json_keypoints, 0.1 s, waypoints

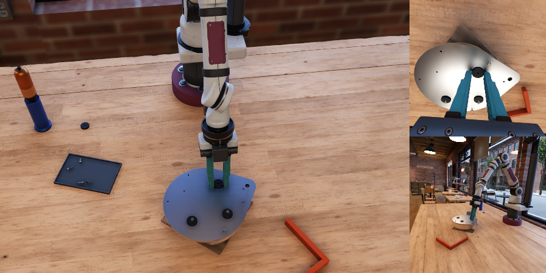R 400 -4 76, 20 0 -98, 0 100 1, 23. Camera 985 -111 954, -64 8 -77, 12 99 0
{"arm": {"points": [375.4, -4.8, 193.4, 400.0, -25.6, 75.8, 400.0, 17.2, 76.0]}}

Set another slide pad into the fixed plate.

{"arm": {"points": [375.1, -4.8, 192.3, 399.7, -14.3, 74.8, 399.7, 5.9, 74.9]}}
